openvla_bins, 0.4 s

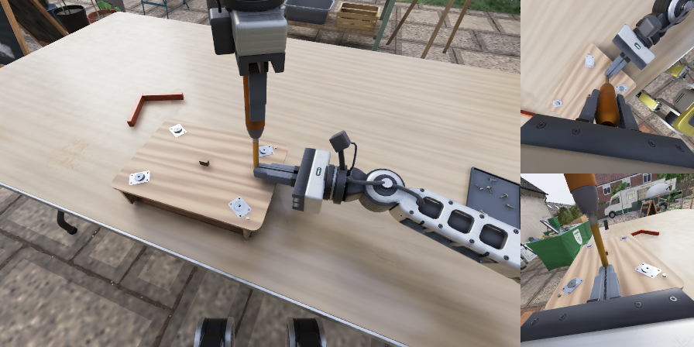R 2 -5 447, -94 -17 29, 31 -75 59, 1. L -7 -100 332, 0 61 79, 17 78 -61, 30. Base. Head 0 52. Camera 435, 0 -62 -79

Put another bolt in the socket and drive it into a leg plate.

128 128 128 128 128 128 28 128 128 128 128 128 128 1 128 128 128 128 128
